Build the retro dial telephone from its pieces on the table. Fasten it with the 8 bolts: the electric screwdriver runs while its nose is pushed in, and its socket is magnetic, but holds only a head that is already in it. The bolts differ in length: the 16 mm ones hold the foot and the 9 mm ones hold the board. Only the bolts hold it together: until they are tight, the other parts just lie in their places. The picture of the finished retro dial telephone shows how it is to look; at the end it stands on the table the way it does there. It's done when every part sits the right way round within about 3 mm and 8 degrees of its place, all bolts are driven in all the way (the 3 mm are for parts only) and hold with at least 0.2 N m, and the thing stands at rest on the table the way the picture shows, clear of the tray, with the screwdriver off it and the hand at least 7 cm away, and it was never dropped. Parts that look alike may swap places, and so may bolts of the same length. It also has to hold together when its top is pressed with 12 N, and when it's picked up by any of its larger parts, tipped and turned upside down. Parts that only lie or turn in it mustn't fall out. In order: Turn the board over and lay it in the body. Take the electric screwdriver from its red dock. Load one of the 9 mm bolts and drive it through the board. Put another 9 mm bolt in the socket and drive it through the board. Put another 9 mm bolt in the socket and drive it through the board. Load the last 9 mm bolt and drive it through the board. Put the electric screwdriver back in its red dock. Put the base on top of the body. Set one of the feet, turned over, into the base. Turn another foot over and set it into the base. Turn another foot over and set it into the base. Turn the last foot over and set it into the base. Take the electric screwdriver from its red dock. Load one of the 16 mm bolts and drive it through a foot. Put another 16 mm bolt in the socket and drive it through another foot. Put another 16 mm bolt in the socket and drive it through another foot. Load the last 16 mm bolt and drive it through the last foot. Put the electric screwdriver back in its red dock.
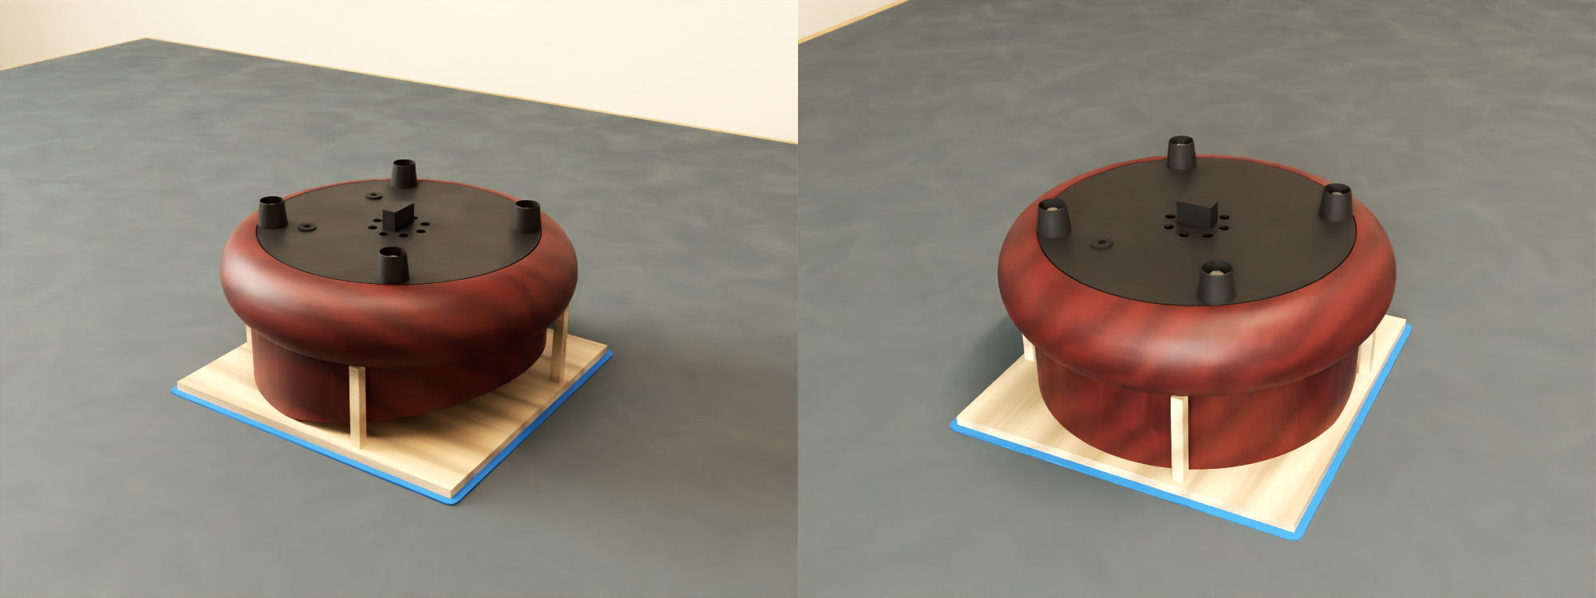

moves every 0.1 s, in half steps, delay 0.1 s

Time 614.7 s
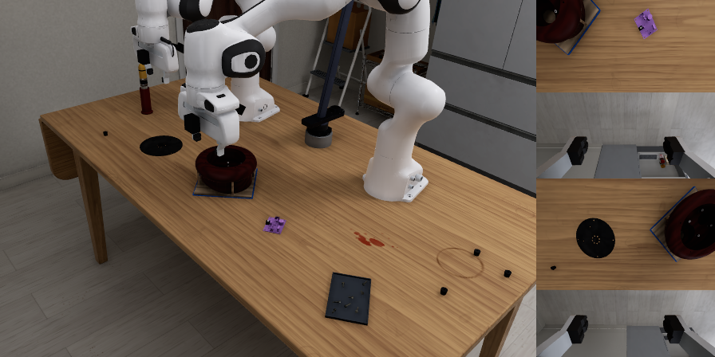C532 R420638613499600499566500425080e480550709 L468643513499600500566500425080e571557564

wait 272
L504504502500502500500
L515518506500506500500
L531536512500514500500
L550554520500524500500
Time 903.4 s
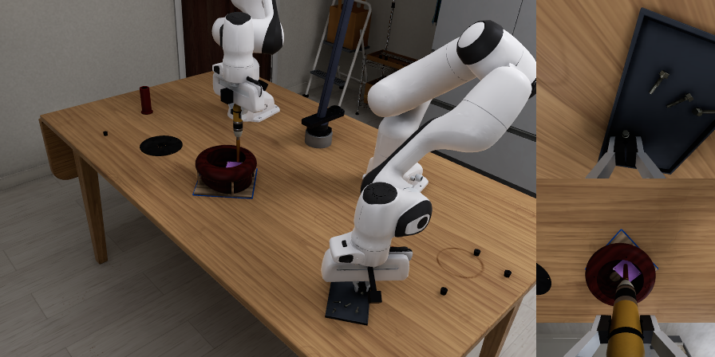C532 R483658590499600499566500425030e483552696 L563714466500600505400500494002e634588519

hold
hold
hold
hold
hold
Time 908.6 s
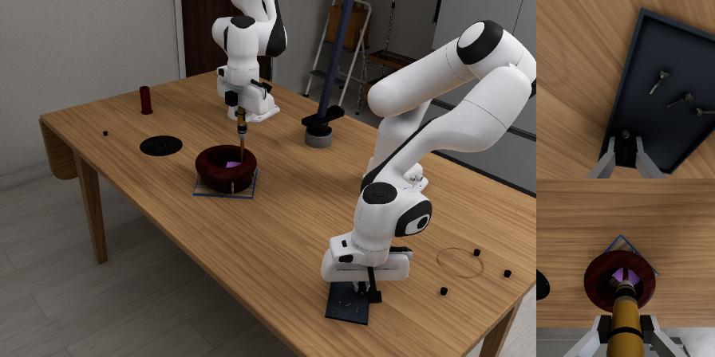C532 R486661592499600499566500425030e483552696 L563714466500600505400500494002e634588519

hold
hold
hold
R500502500
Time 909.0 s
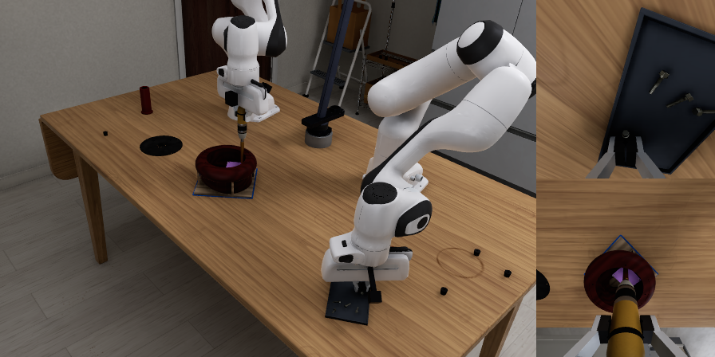C532 R486661592499600499566500425030e483552696 L563714466500600505400500494002e634588519

hold
hold
R500502500
hold
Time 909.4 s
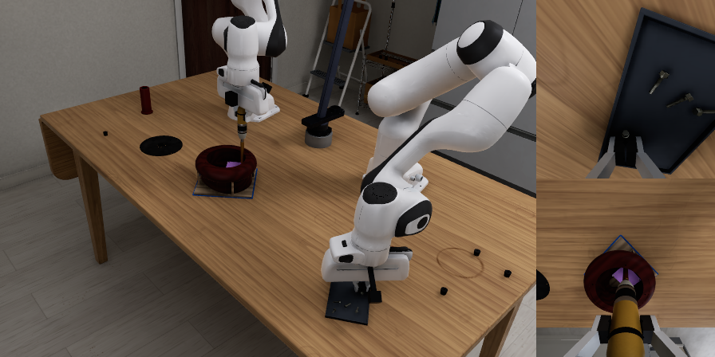C532 R486661592499600499566500425030e483552696 L563714466500600505400500494002e634588519

hold
hold
hold
hold
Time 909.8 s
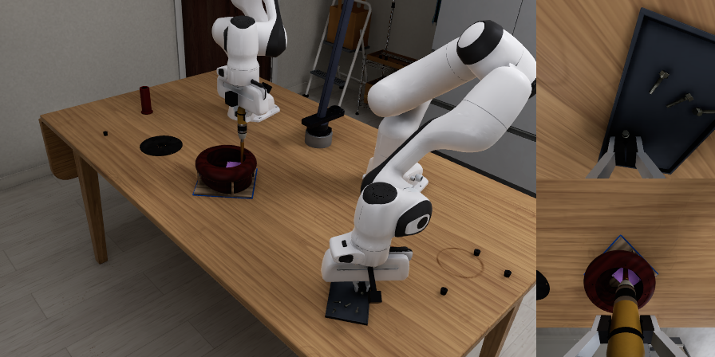C532 R486661592499600499566500425030e483552696 L563714466500600505400500494002e634588519

R500502500
hold
hold
hold
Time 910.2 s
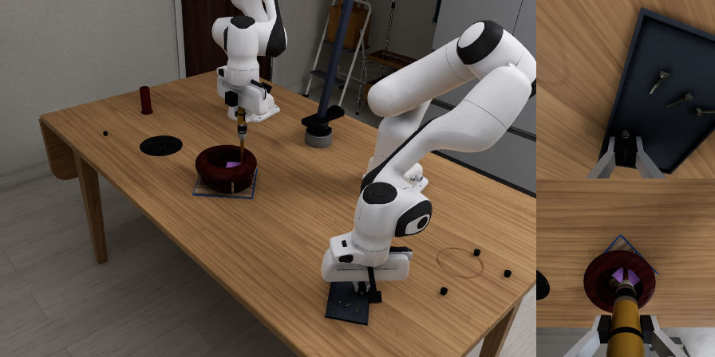C532 R486661592499600499566500425030e483552696 L563714466500600505400500494002e634588519

hold
hold
hold
hold
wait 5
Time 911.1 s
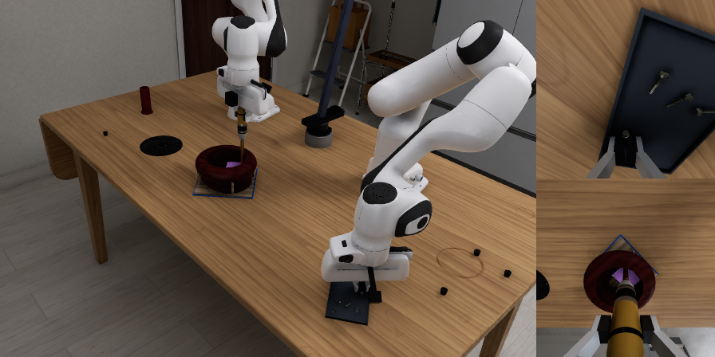C532 R486661592499600499566500425030e483552696 L563714466500600505400500494002e634588519

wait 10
R500502500
hold
hold
hold
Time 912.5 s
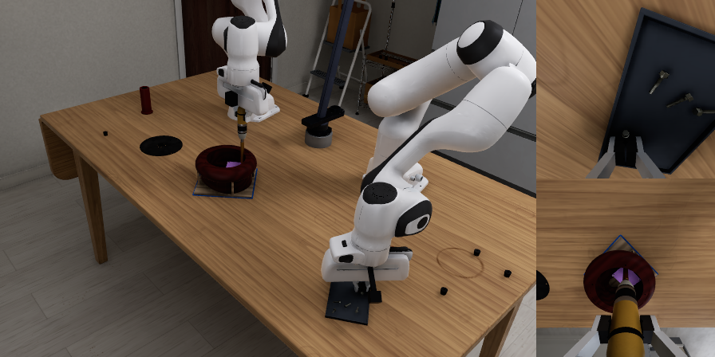C532 R486661592499600499566500425030e483552696 L563714466500600505400500494002e634588519

hold
hold
hold
hold
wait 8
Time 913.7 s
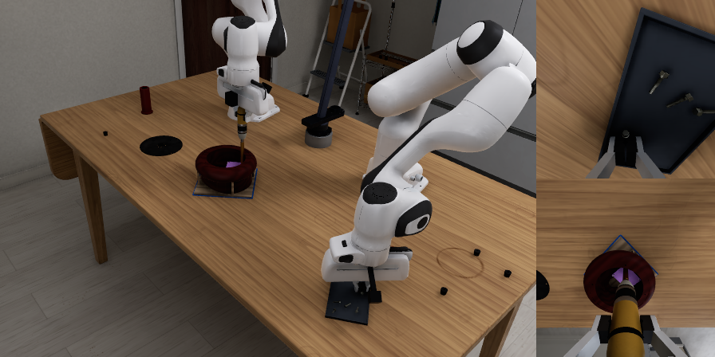C532 R486661592499600499566500425030e483552696 L563714466500600505400500494002e634588519

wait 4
R500500500
R500498500
R500496500
hold
R500494500
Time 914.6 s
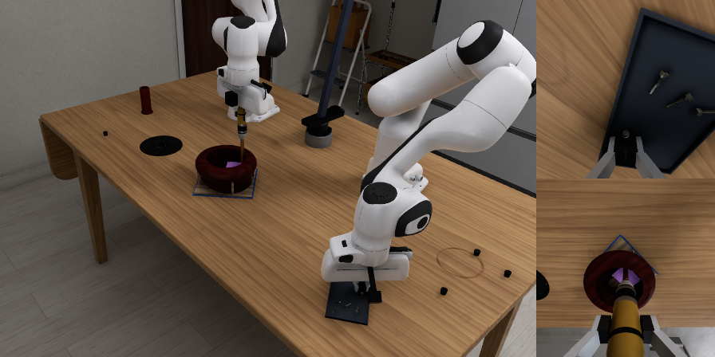C532 R486661592499600499566499425030e483552696 L563714466500600505400500494002e634588519

hold
R500492500
R502492499
R502492499
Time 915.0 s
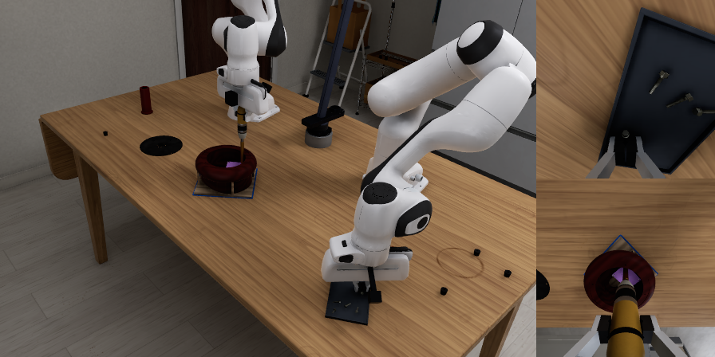C532 R486661592499600499566499425030e483552696 L563714466500600505400500494002e634588519

R500492500
R500492500
R500492500
R500494500
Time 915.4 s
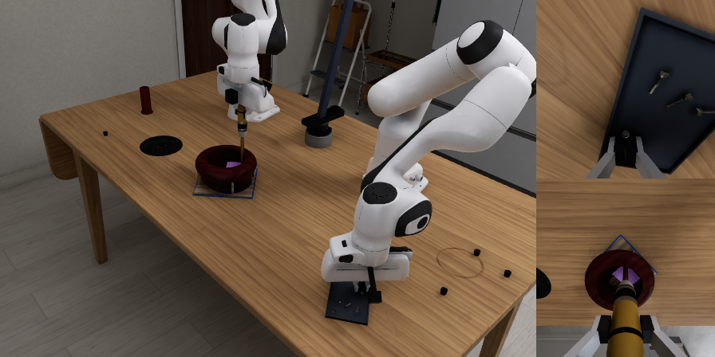C532 R486659592499600499566500425030e484552697 L563714466500600505400500494002e634588519

R500492500
R500492500
hold
hold
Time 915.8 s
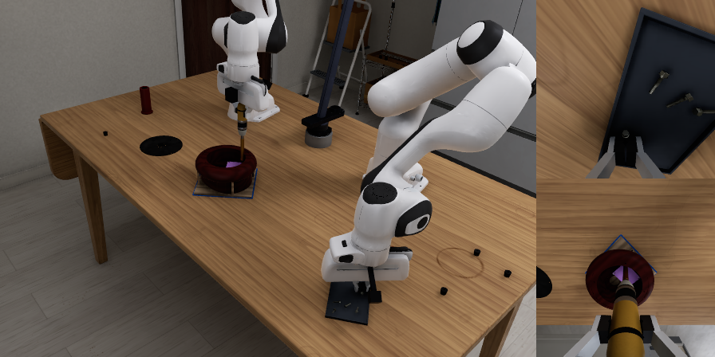C532 R486658592499600499566500425030e484551697 L563714466500600505400500494002e634588519

hold
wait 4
R495496496
R490494493
R476492485
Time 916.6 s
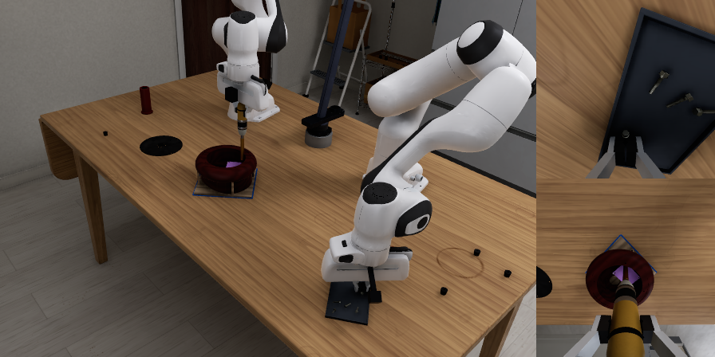C532 R485658592499600499566500425030e484551697 L563714466500600505400500494002e634588519

R466494478
R457496470
R456498468
R456496468
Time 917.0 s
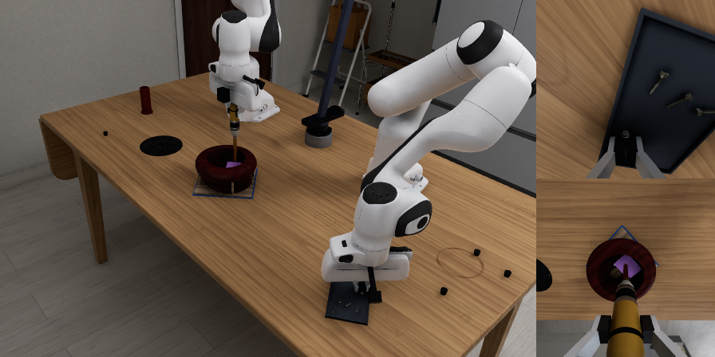C532 R479657588499600499566500425030e482552694 L563714466500600505400500494002e633588519

R456496468
R460496470
R465496474
R480496483
